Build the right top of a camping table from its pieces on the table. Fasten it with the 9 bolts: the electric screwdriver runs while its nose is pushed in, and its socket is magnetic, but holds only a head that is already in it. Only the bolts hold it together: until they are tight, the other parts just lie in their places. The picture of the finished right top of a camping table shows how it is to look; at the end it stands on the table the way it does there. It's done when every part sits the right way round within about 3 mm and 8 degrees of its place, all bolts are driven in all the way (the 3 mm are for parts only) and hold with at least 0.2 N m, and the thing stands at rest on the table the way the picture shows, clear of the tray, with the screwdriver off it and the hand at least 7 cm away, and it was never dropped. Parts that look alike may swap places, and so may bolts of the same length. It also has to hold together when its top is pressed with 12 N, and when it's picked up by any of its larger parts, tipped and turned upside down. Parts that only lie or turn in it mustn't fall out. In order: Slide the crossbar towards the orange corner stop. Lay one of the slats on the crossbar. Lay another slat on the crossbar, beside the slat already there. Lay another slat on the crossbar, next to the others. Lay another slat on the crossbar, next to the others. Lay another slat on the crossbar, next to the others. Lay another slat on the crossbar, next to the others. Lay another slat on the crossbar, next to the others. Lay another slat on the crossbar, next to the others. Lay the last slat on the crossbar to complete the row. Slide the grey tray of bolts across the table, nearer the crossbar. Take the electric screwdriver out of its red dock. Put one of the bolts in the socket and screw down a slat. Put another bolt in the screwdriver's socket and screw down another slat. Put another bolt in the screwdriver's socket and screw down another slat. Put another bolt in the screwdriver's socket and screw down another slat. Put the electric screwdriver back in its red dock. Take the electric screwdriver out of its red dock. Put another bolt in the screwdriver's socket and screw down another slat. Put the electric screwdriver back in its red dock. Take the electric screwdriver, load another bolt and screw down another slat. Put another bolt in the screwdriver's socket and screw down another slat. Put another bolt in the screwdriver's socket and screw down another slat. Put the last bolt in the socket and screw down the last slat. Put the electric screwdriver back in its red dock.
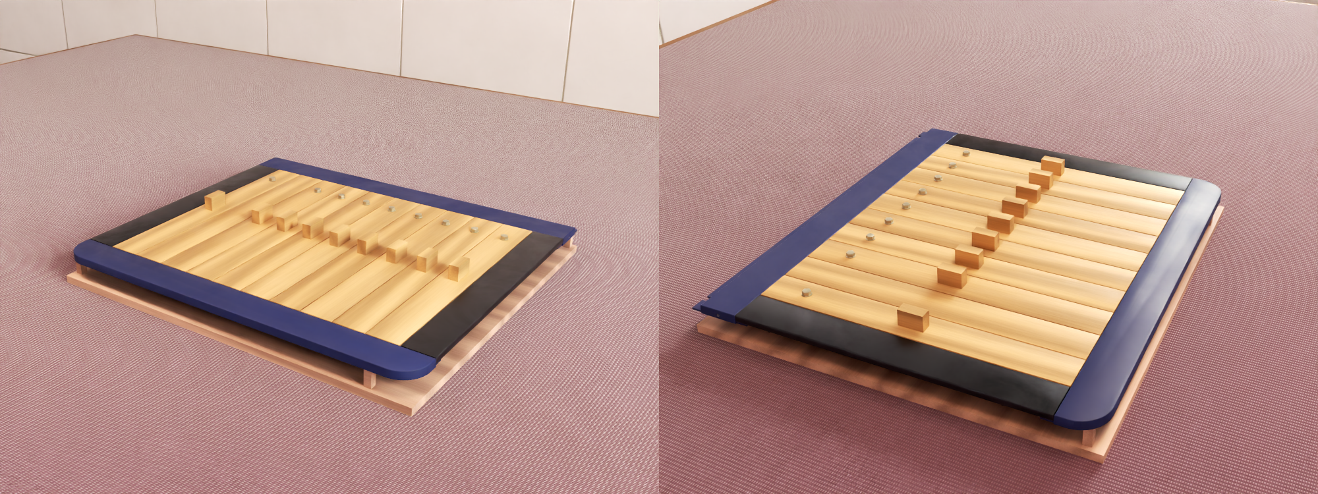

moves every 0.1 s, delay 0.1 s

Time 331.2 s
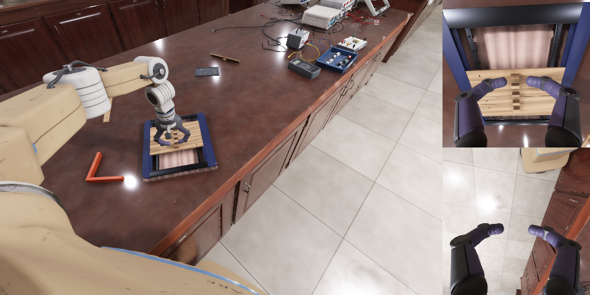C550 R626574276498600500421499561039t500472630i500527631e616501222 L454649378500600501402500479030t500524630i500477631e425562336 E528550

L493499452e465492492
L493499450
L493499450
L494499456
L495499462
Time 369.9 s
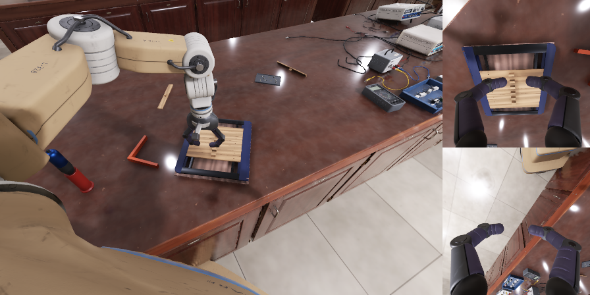C550 R626574276499600500421499561039t500472630i500527631e617501223 L486629360500600501401500514030t500524630i500477630e440543340 E528550

B507495500
B509493500
B511492500
B514491500
B516488500
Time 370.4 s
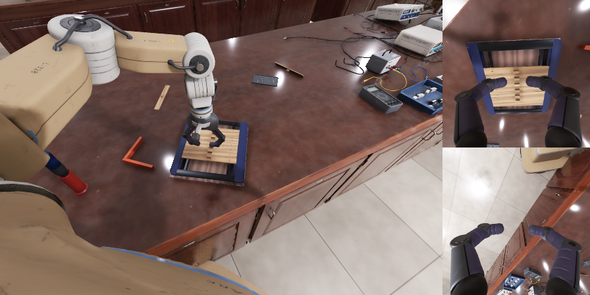C550 R626574276499600500421499561039t500472630i500527631e617501223 L486629360500600501401500514030t500524630i500477630e440543340 E528550

B518486500
B521485500
B523484500
B525482500
B527481500
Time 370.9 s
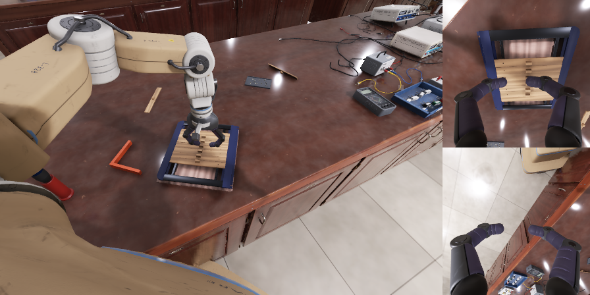C550 R626574276499600500421499561039t500472630i500527631e617501223 L486629360500600501401500514030t500524630i500477630e440543340 E528550

B529479500
B530478500
B533476500
B534475500
B536474500
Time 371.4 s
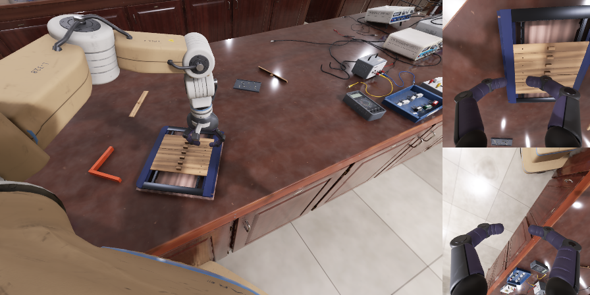C550 R626574276498600500421499561039t500472630i500527631e615501222 L486629360500600501401500514030t500524630i500477630e438543339 E528550

B538472500
B539472500
B541471500
B542470500
B542469500
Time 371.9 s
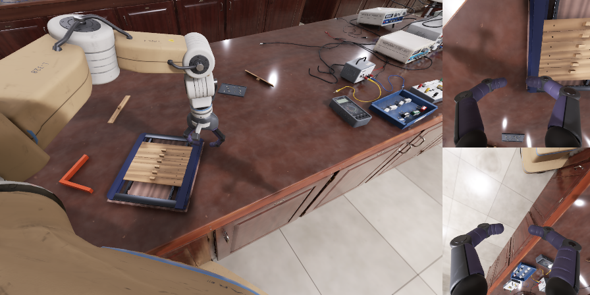C550 R626574276498600500421499561039t500472630i500527631e614501222 L486629360500600501401500514030t500524630i500477630e437543339 E528550

B544468500
B545468500
B546467500
B546467500
B546466500
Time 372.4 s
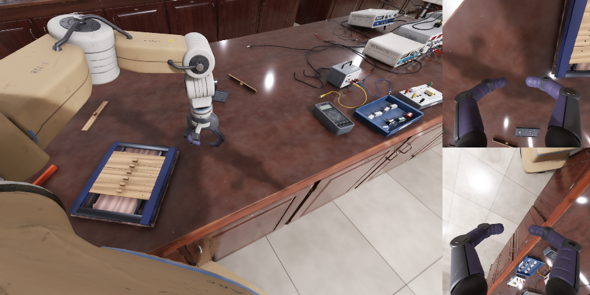C550 R626574276498600500421499561039t500472630i500527631e616501223 L486629360500600501401500514030t500524630i500477630e439543340 E528550

B548465500
B547466500
B547466500
B548465500
B549465500
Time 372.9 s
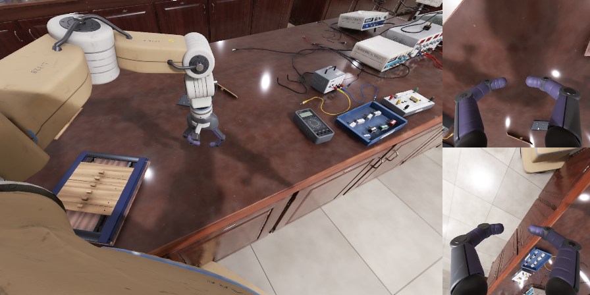C550 R626574276499600500421499561039t500472630i500527631e617501223 L486629360500600501401500514030t500524630i500477630e440543340 E528550

B548466500
B548465500
B548465500
B547466500
B546467500
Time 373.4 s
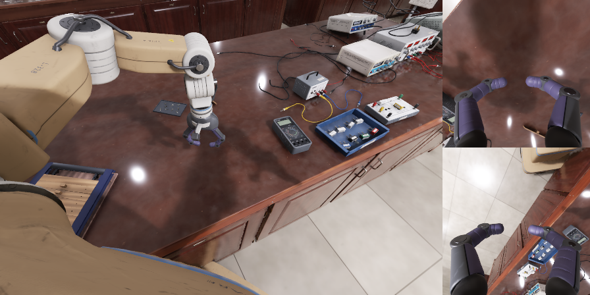C550 R626574276498600500421499561039t500472630i500527631e613501221 L486629360500600501401500514030t500524630i500477630e436543339 E528550

B545468500
B545468500
B544468500
B544468500
B542469500
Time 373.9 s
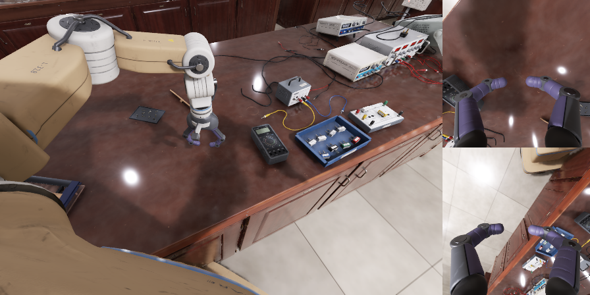C550 R626574276499600500421499561039t500472630i500527631e614501221 L486629360500600501401500514030t500524630i500477630e437543339 E528550

B540471500
B540471501
B538473500
B536474500
B535475500
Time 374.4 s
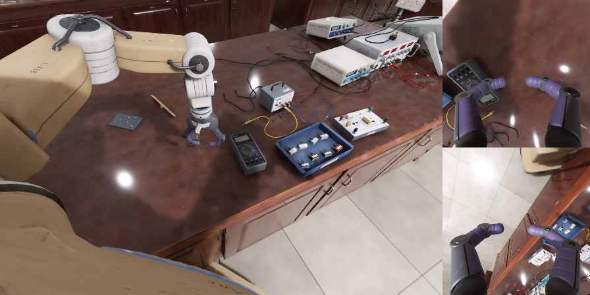C550 R626574276498600500421499561039t500472630i500527631e614501221 L486629359500600501401500514030t500524630i500477630e437543339 E528550

B534476500
B531478500
B529479500
B527480500
B526481500
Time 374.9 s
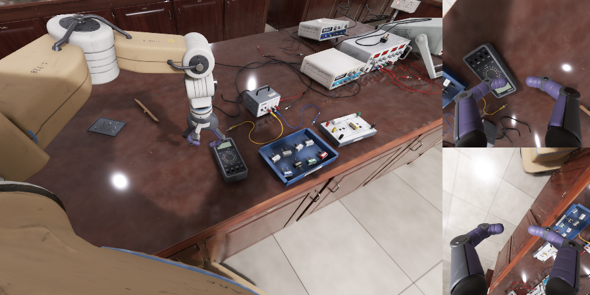C550 R626574276498600500421499561039t500472630i500527631e616501222 L486629359500600501401500514030t500524630i500477630e439543340 E528550

B523483500
B521485500
B518487500
B516488500
B515489500
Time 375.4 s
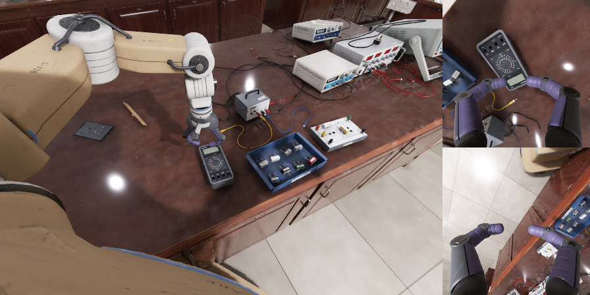C550 R626574276498600500421499561039t500472630i500527631e615501222 L486629359500600501401500514030t500524630i500477630e438543339 E528550

B513491500
B510493500
B507495500
B505496500
hold
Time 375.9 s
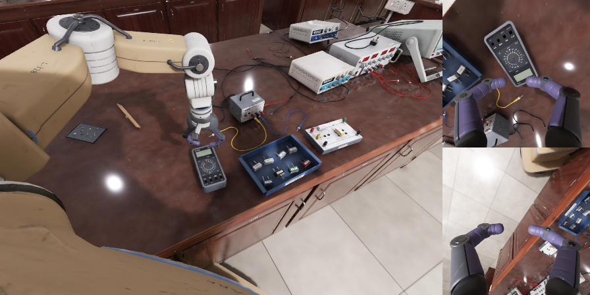C550 R626574276498600500421499561039t500472630i500527631e616501222 L486629359500600501401500514030t500524630i500477630e439543340 E528550

hold
hold
hold
L499499499
hold
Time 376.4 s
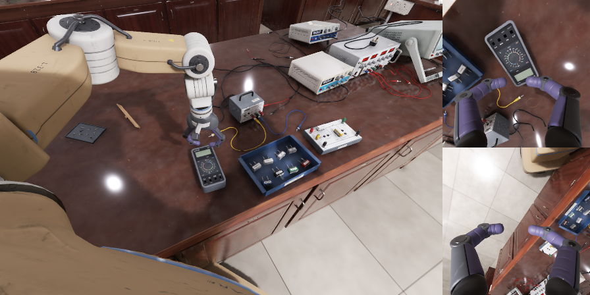C550 R626574276498600500421499561039t500472630i500527631e616501223 L486629360500600501401500514030t500524630i500477630e439543340 E528550

hold
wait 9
L497497502501503500500
L494495507502506501500t500504500i500496500e502492500
Re499501504 L490491513505512502500e502484500
L485488519507518504500e502479499
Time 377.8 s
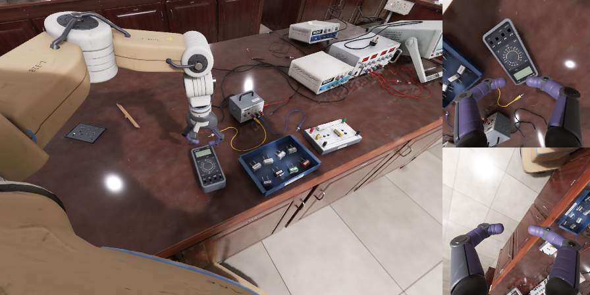C550 R626573276499600500421499561039t500472630i500527631e616500223 L485628361499600502402499518031t500525630i500477630e439540340 E528550

L480484528509524505500e501475498
L474486533509528508500
L469484535509529510500
L468484535510530512500
L465489534509531514500
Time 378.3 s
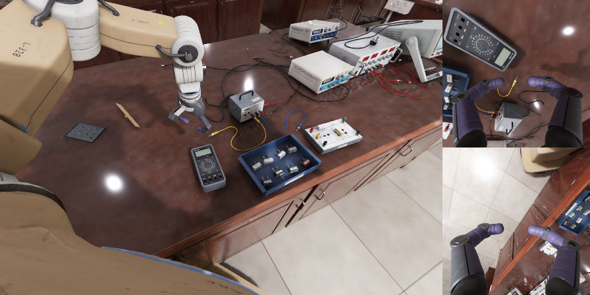C550 R626573276498600500421499561039t500472630i500527631e616501223 L474621376493598518419483557037t500528630i500474630e437530339 E528550

L462491534508531517500e493499500
L460492532507530519500
L459494530506529521500e491509501
L459495529505528523500
L458496528504527525500e493513501
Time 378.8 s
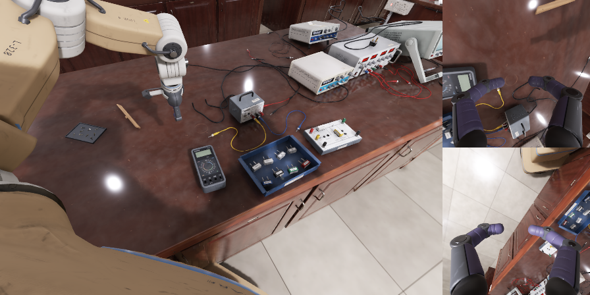C550 R626574276498600500421499561039t500472630i500527631e617501223 L454618394479590538469457585038t500528630i500474630e431530339 E528550

L456497527502527527500e492515501
Re499501504 L454499524501525528500e491518501
L453502522499524530500e491521500
Re497503504 L453504519498523531500e491525500
L453504518496521532500e494523499
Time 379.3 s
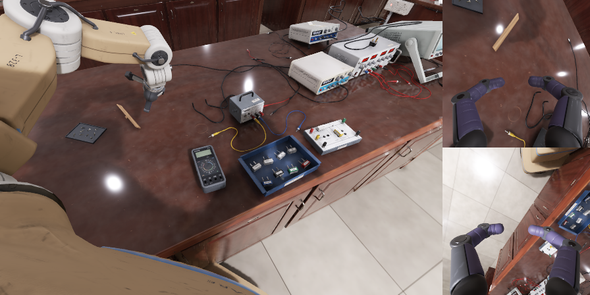C550 R626575276498600499421499561039t500472630i500527631e617502223 L431619408461575553532457584038t500528630i500473630e426539339 E528550

L454508515495519532500e496525499
L460505512495516529500e497521499
L468506507496512524500e497520498
L478504504497508517500
L486501502499505511500
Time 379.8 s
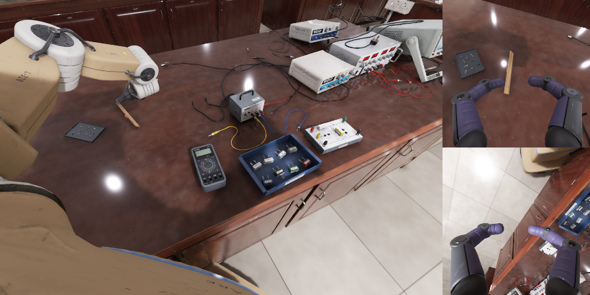C550 R626573276499600500421499561039t500472630i500527631e616501222 L409620416445555562571492570038t500528630i500473630e422547338 E528550

hold
L498498499500501502500
hold
L500498498
hold
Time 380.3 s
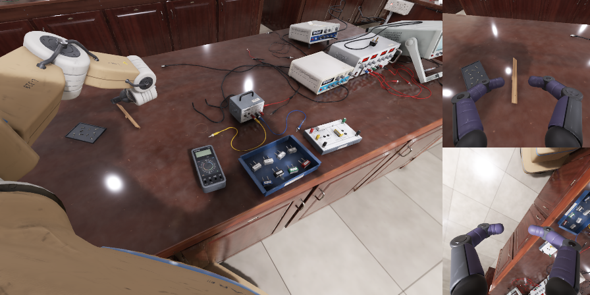C550 R626574276499600500421499561039t500472630i500527631e617501223 L405622418442551564575500567038t500528630i500473630e422550338 E528550

hold
R500501498 L500501498e499507499
R500507498e499509504 L499506498
R500514499e499516504 L499513498e499518500
R500520499e499522504 L500520499e500524500
R500524499e499526504 L500524499e500529501
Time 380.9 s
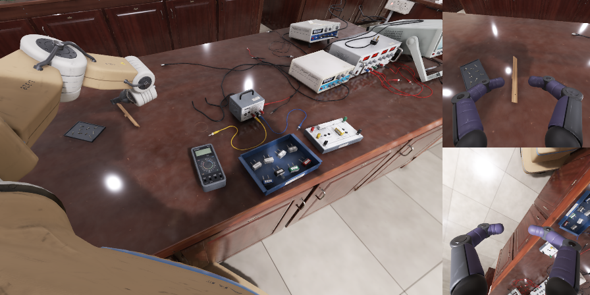C550 R626574276498600500421499561039t500472630i500527631e617502223 L405622417442551564574500567038t500528630i500473630e421552338 E528550

R499530498e500532503 L500529498e499534501
R499532498e499535503 L500530499e499536501
R500533498e498537503 L500532498e499537502
R500533498e496537503 L500532498e499537503
R500530498e494536502 L500529498e498534504
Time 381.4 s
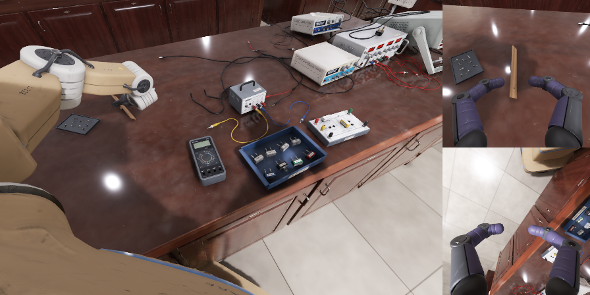C550 R625578275499600499421499561039t500472630i500527631e619506222 L405626417442551564574500567038t500528630i500473630e419558336 E528550

R500526498e492532502 L500524499e498530505
R500520498e491528502 L500519499e498526505
R499513498e490520502 L500512499e498519505
R499506498e490513502 L500505498
hold
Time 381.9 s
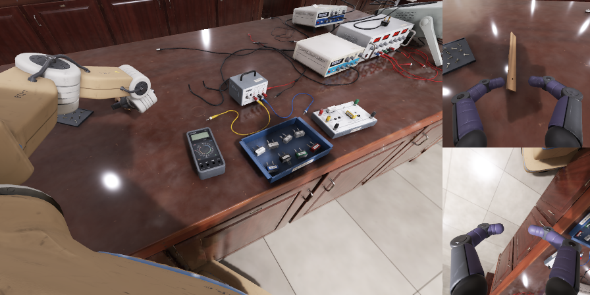C550 R625578274498600499421499561039t500472630i500527631e619504221 L404626416442551564574500567038t500528630i500473630e417556335 E528550

hold
hold
hold
hold
hold
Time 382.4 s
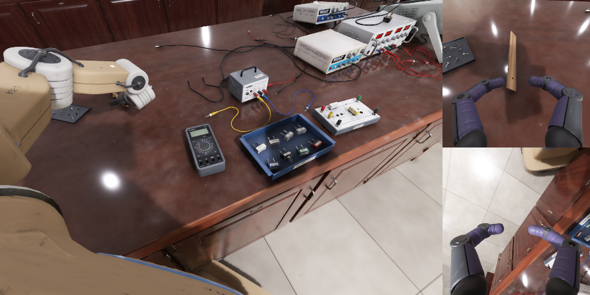C550 R625575274499600500421499561039t500472630i500527631e617502220 L404623415442551564574500567038t500528630i500473630e415554335 E528550

hold
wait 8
L500500498
L500504496
L499509494500501500500
L498514491
